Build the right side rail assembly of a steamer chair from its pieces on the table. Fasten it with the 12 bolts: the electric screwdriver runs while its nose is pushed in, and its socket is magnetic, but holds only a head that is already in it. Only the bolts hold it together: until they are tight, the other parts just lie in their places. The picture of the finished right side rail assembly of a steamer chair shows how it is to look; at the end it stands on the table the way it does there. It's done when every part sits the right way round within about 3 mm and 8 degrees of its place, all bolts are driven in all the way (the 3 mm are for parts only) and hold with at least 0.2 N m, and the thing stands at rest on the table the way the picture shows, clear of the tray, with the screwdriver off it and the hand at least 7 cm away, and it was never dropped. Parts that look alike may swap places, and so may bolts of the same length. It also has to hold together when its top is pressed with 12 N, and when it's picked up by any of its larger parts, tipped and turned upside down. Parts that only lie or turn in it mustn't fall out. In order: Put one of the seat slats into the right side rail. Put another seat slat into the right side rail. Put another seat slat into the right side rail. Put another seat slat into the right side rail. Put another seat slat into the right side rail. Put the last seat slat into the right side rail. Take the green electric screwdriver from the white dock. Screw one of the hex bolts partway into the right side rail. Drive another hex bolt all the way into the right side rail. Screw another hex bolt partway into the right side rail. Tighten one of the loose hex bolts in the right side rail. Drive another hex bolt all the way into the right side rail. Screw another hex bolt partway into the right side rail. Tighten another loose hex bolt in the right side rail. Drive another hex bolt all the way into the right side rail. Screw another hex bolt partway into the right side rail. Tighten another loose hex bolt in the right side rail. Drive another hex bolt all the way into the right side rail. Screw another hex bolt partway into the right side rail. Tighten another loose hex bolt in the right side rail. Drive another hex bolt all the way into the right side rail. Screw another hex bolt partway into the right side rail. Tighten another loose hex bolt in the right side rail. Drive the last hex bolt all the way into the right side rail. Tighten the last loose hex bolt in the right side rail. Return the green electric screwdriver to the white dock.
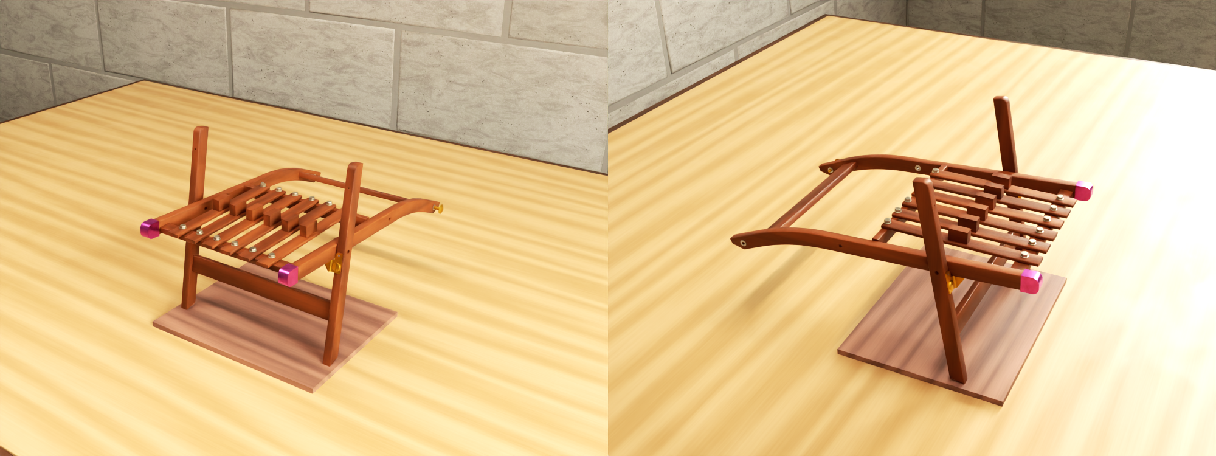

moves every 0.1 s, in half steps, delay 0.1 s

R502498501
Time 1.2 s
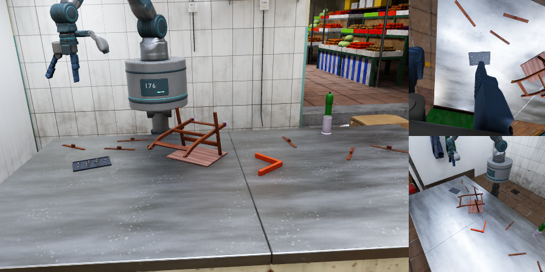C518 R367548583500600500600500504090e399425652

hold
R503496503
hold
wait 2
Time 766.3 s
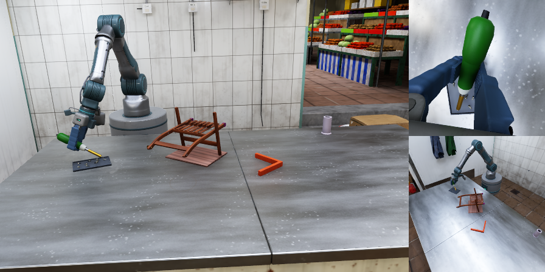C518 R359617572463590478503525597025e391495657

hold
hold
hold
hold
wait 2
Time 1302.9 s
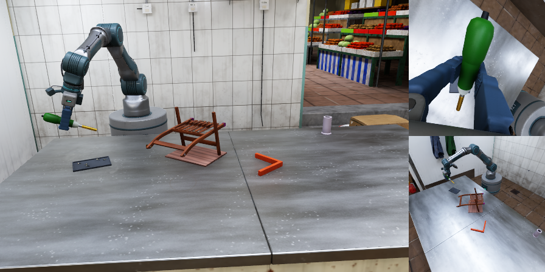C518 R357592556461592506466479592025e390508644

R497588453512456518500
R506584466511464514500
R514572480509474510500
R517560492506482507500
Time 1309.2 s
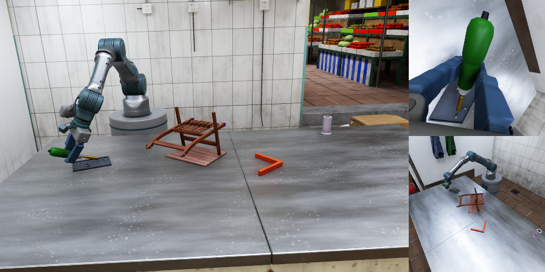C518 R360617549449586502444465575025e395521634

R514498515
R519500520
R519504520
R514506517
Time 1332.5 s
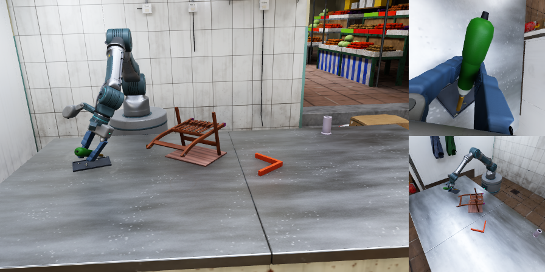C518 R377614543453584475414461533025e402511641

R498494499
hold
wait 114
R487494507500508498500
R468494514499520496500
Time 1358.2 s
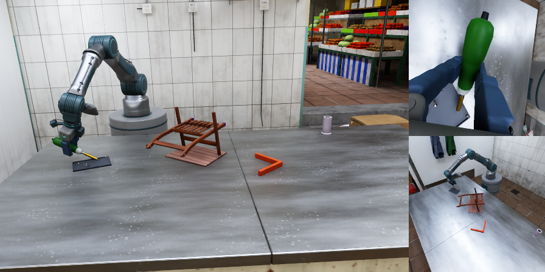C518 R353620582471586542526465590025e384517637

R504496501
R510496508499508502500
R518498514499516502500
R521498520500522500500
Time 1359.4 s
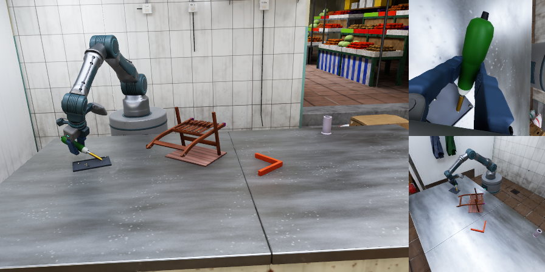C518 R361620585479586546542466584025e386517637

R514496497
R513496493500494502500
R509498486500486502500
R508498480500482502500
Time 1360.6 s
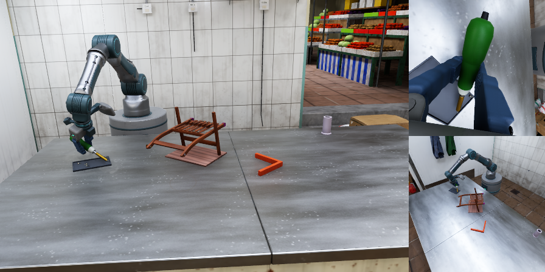C518 R370621588488587549557466575025e387516638

R529496526500536502500
R519496518500522502500
hold
R502498501502502500500
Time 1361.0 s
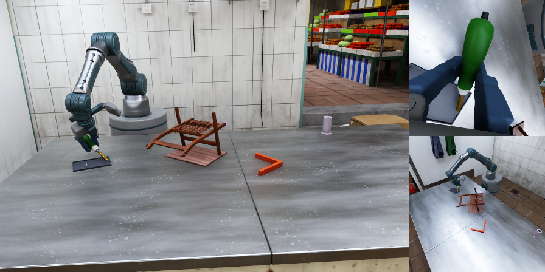C518 R375620592498586550571466562025e387514640

hold
hold
hold
hold
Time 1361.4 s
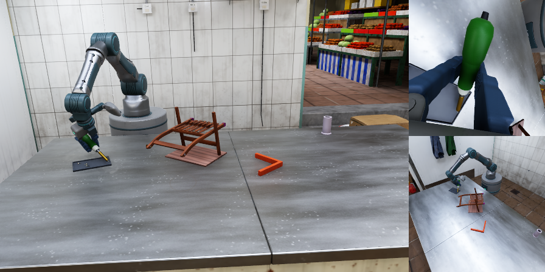C518 R375620591499586550571465561025e386514639

hold
hold
hold
hold
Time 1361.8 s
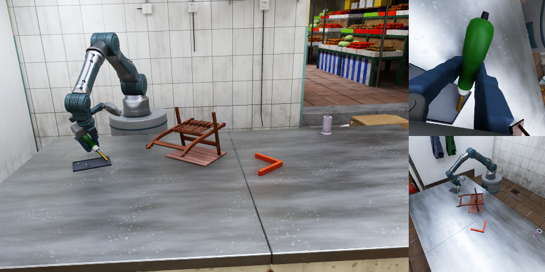C518 R375620591499586550571465561025e386514639

hold
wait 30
R509496510500508502500
R521496520500522502500
R525498519500526502500
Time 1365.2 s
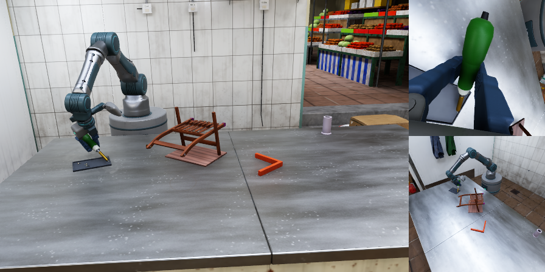C518 R377620593501586550575466556025e386513640

R522498507500520500500
R513498495
R508496490
R506496488
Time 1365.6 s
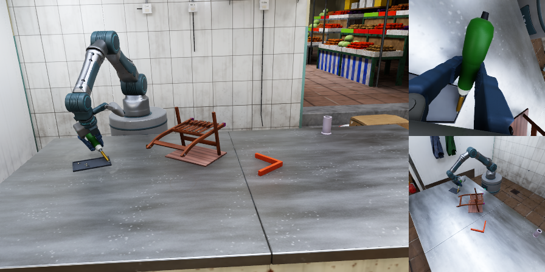C518 R380620593506586550580466550025e386513640

R508496490
R508498490
R507498488
R506498488
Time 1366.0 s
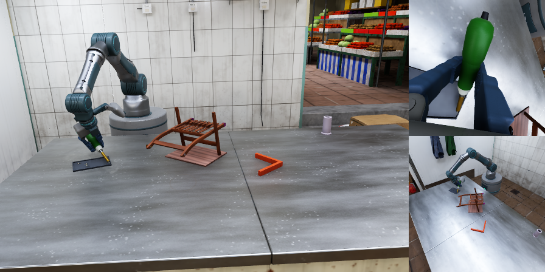C518 R381620590506586550580466550025e387514639

R506496490
R504496493
R503496497
hold
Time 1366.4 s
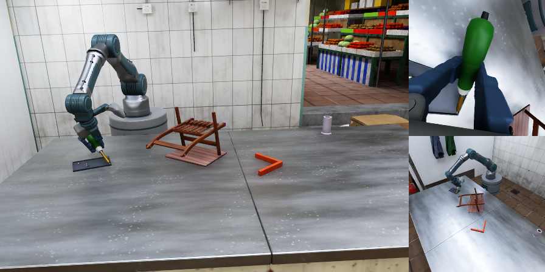C518 R382620588506586550580466550025e387516638

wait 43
R502496501502502500500
R504496499505504495500
R504494499507504494500
R504496499
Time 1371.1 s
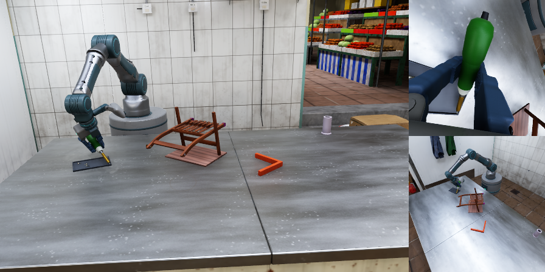C518 R382620588509585552580463548025e386518637

R504496499502502500500
R504498499
R503498497497498503500
R500500500492494510500
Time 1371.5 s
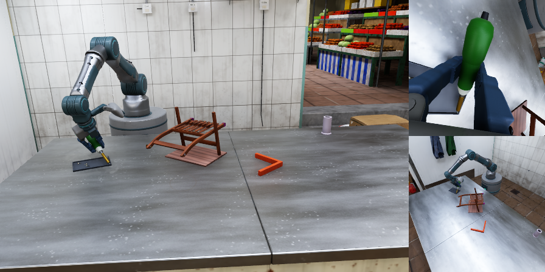C518 R382620588510584553580461546025e386519636

R500500498487490515500
R498500500486488518500
R498500500486488518500
R496500499486488518500
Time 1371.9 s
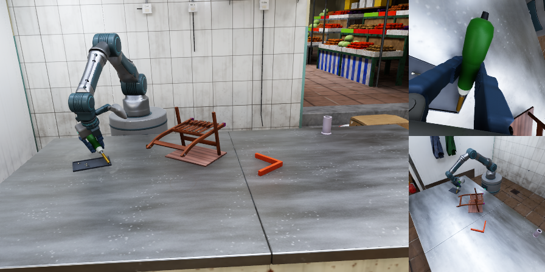C518 R382621587499589545580474554025e390513640

R496500499486488518500
R496500499486488518500
R498500500485490516500
R496500501485490516500
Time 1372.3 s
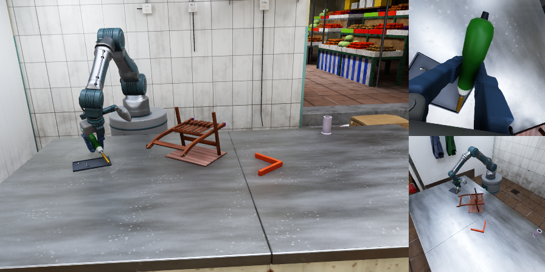C518 R381621587485592535578489562025e394508644

R496498499485488516500
R496498499486488518500
R498498499489490515500
hold
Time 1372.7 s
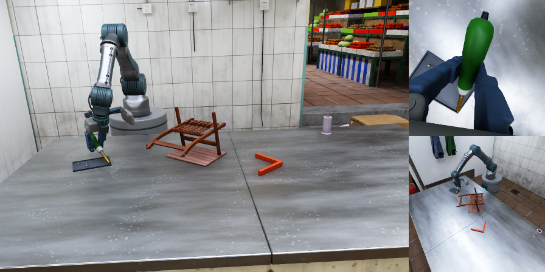C518 R380622586472593523573505568025e398504647

hold
hold
hold
hold
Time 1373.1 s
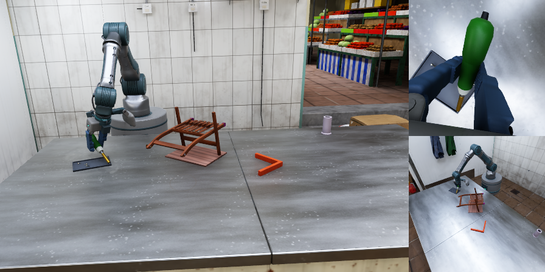C518 R380622586470593522572507569025e398504648

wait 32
R500496502
R499494504
R497490507
R492484510
R486480511
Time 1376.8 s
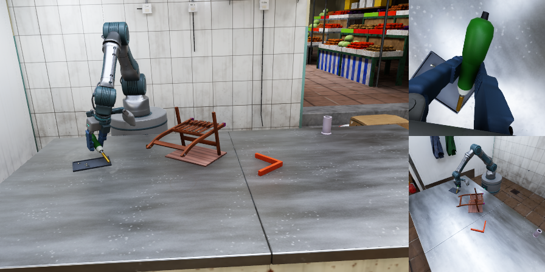C518 R379621587470593522572507569025e398503648

R475476514
R466476514
R464478515
R470480511
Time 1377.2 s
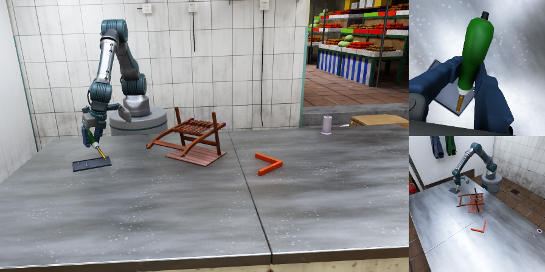C518 R374618589470593522572507569025e396501651

R483486508
hold
hold
hold
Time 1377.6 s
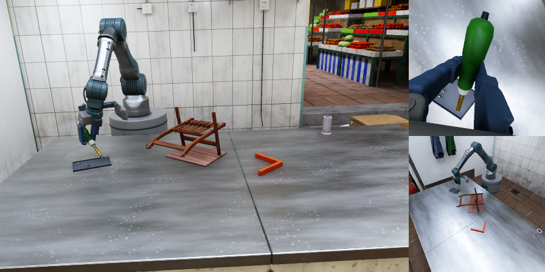C518 R371616590470593522572507569025e394499652

hold
hold
hold
hold
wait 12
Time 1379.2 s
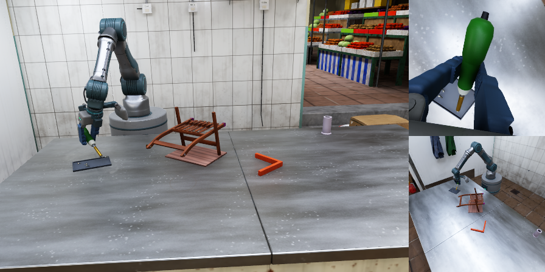C518 R371616590470593522572507569025e394499652

hold
hold
hold
hold
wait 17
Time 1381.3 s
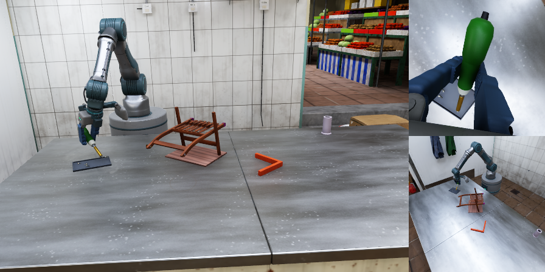C518 R371616590470593522572507569025e394499652

hold
hold
hold
hold
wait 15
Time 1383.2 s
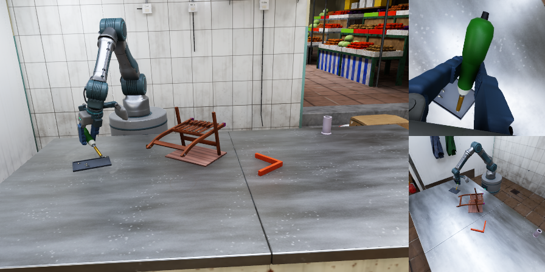C518 R371616590470593522572507569025e394499652

hold
hold
hold
hold
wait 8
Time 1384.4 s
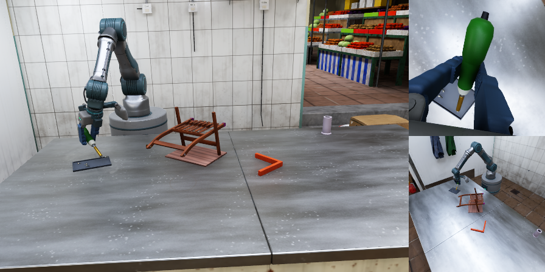C518 R371616590470593522572507569025e394499652

hold
hold
hold
hold
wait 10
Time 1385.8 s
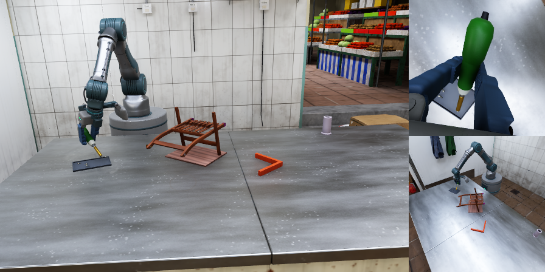C518 R371616590470593522572507569025e394499652

hold
hold
hold
hold
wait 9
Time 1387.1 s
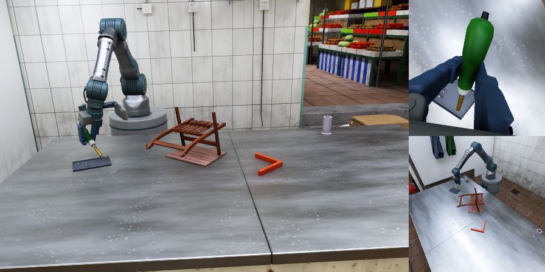C518 R371616590470593522572507569025e394499652

hold
hold
hold
hold
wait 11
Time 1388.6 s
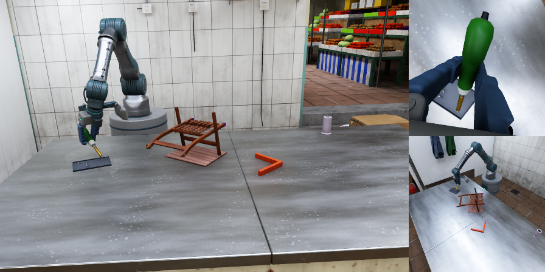C518 R371616590470593522572507569025e394499652

hold
hold
hold
hold
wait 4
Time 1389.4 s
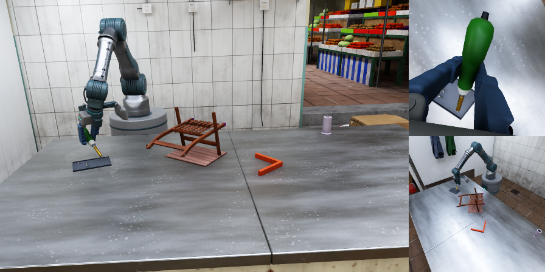C518 R371616590470593522572507569025e394499652

hold
hold
hold
hold
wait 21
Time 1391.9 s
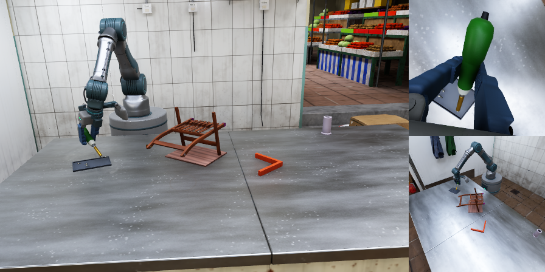C518 R371616590470593522572507569025e394499652

hold
hold
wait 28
R511492502
R530484503
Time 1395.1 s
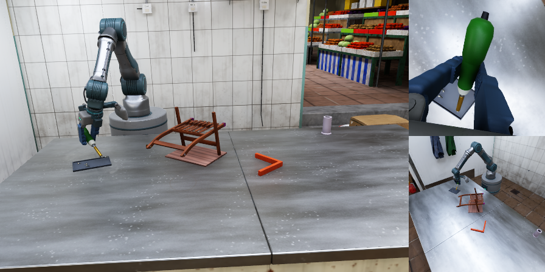C518 R371616590470593522572507569025e394499652

R549470499499492504500
R564454493502482510500
R569438480506468517500
R568426468510454524500
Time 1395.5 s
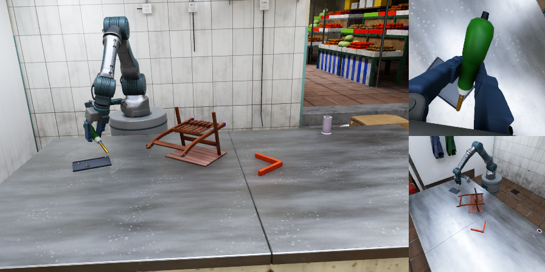C518 R379611590466592521568509573025e399497655

R567420462509448531500
R567420462507448531500
R569424463505450532500
R571426463505452530500
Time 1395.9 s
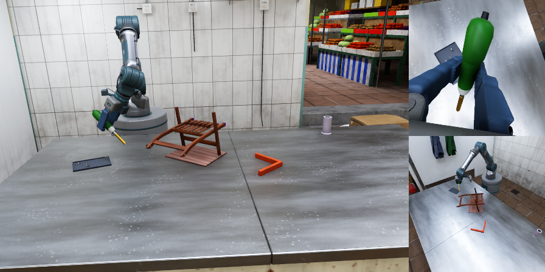C518 R395594581441580509533514594025e414497657

R574430464503454530500
R576430466501456529500
R581432469499458529500
R584434472499458529500
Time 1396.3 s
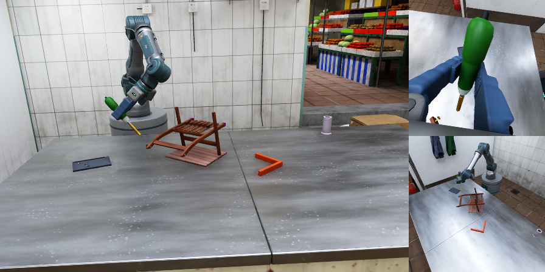C518 R410581574426566489498515599025e425497661

R586436474497458530500
R587438476496460528500
R590440479494460528500
R592442482492460529500
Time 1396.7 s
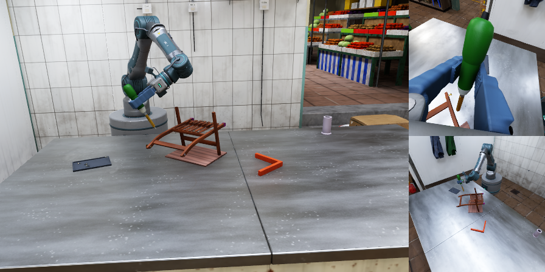C518 R426570569421552468471513595025e432498664

R598444487490458529500
R598446489490456529500
R601452493487454532500
R602458497485454532500
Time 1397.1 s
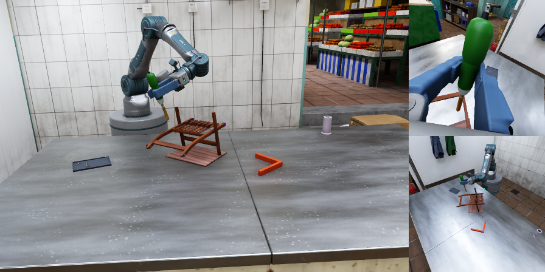C518 R446559565425534443442509581025e439498669

R595476502483456531500
R579496506484462526500
R551520507488472517500
R524538505
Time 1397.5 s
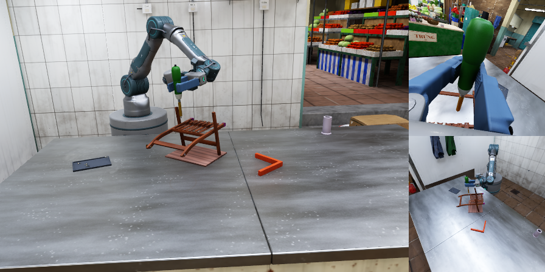C518 R467555565443510418418500557025e446499674

R505542503
R499536502
R497520503
R497506503
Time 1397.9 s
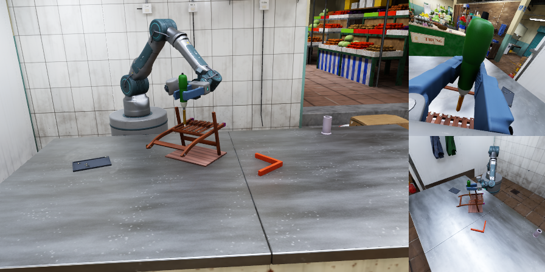C518 R469563565445508417416500555025e449502672

hold
hold
hold
hold
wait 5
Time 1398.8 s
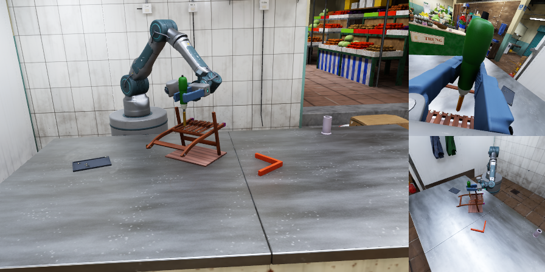C518 R469564565445508417416500555025e449502672

hold
hold
hold
hold
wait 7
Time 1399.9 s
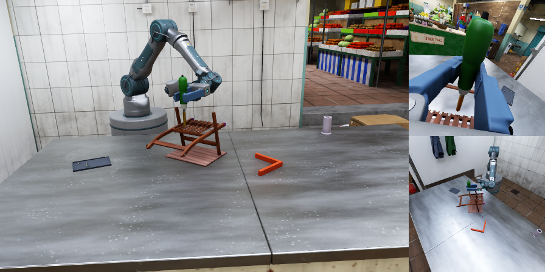C518 R469564565445508417416500555025e449502672

hold
hold
hold
hold
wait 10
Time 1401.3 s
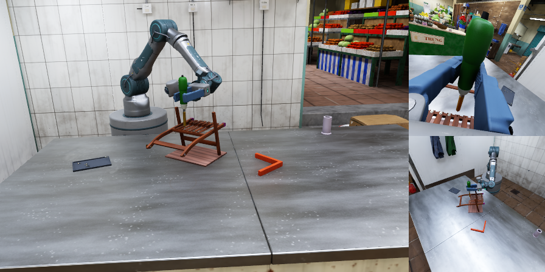C518 R469564565445508417416500555025e449502672

hold
hold
hold
hold
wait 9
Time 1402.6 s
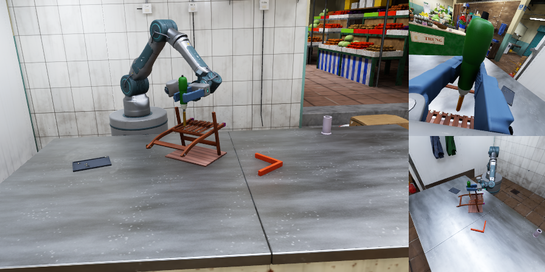C518 R469564565445508417416500555025e449502672

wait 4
R499500506
R501502512
R501504514
R500502510
hold
